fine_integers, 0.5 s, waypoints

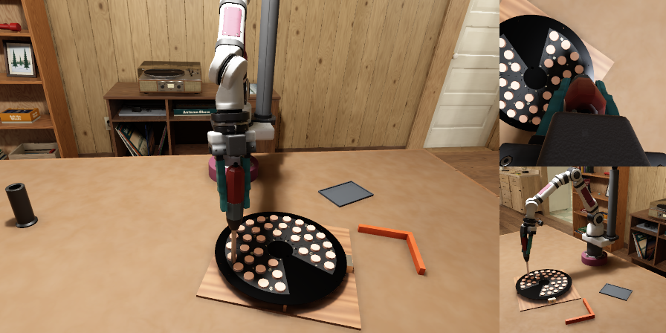R 453 -52 183, 26 4 -96, 14 -99 0, 32. Camera 951 -117 520, -88 16 -46, 16 99 4
45268,-5165,18308,-30848,-2201,-4151,3203

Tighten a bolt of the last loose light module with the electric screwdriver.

45280,-5161,17636,-30909,-2207,-4089,1981
